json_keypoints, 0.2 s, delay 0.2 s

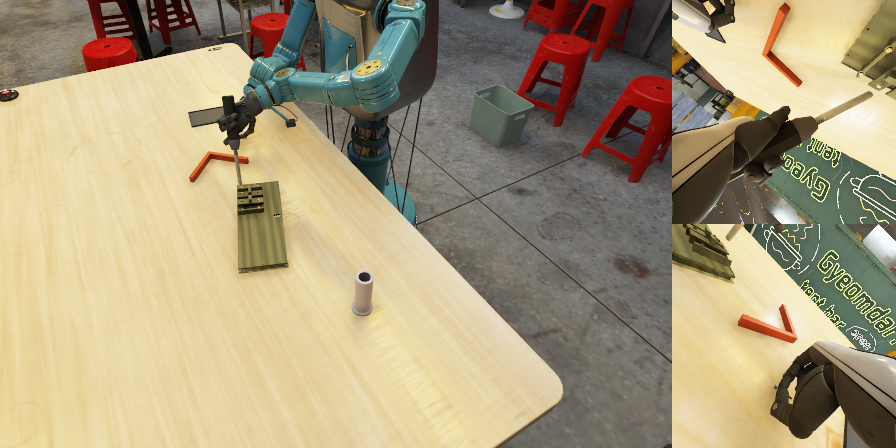R 488 -26 6, 3 1 -100, 99 14 3, 0, tips 18 39 106, 20 51 107, 6 44 65. L 620 206 208, 88 48 -4, -42 80 42, 0, tips 67 -96 78, 21 -32 71, 5 -29 60. Base. Camera 839 1181 833, -36 -61 -71, -87 50 1
{"right": {"points": [483.7, -26.7, 126.4, 477.9, -27.5, 6.1, 497.7, -24.7, 6.8], "thumb": [17.8, 38.5, 105.5], "index": [19.8, 51.0, 107.4], "middle": [6.1, 44.3, 65.3]}, "left": {"points": [514.4, 149.1, 212.4, 615.5, 214.5, 212.4, 623.9, 198.4, 204.0], "thumb": [66.7, -95.7, 78.1], "index": [21.4, -31.5, 71.5], "middle": [5.3, -29.3, 59.7]}, "base": [0.0, 0.0, 0.000]}

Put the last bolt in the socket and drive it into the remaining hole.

{"right": {"points": [483.4, -27.1, 134.6, 477.3, -27.7, 14.3, 497.6, -24.9, 15.0], "thumb": [18.6, 41.5, 104.0], "index": [20.2, 48.0, 105.6], "middle": [6.1, 45.3, 62.4]}, "left": {"points": [514.2, 149.0, 213.1, 615.3, 214.3, 212.5, 623.7, 198.2, 204.1], "thumb": [64.7, -95.6, 79.9], "index": [21.1, -31.4, 64.8], "middle": [5.3, -34.9, 57.4]}, "base": [0.1, 0.0, 0.000]}
